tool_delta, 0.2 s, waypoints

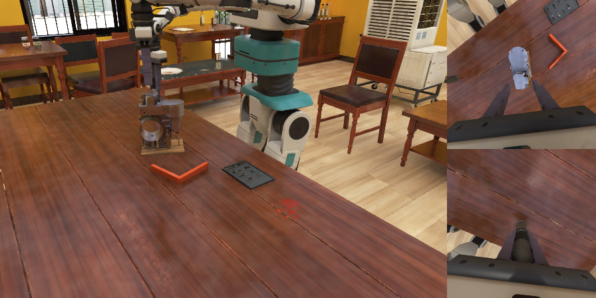R -309 442 1531, -1 100 1, -80 -1 60, 30. L -247 295 1123, 0 100 1, 18 1 -98, 62. Base. Camera 553, 0 44 90, 100 -1 0

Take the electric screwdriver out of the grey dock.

R500497492501500500470 L506507500500500500483 B500500500
